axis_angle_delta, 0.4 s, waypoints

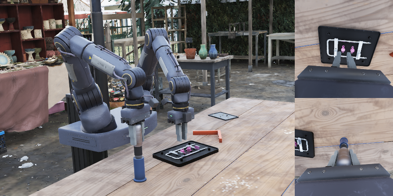R 465 -374 153, 0 0 -100, 0 -100 0, 35. L 476 -89 78, 0 1 -100, 25 97 1, 18. Base. Camera 1277 -1398 583, -58 79 -21, 81 58 -6

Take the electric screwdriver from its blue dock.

right position: 0.0 0.0 2.4; rotation: -0.90 -0.43 -0.01 0.4; gripper: 0.0
left position: -0.8 4.9 0.0; rotation: 0.02 0.01 1.00 6.2; gripper: 1.0
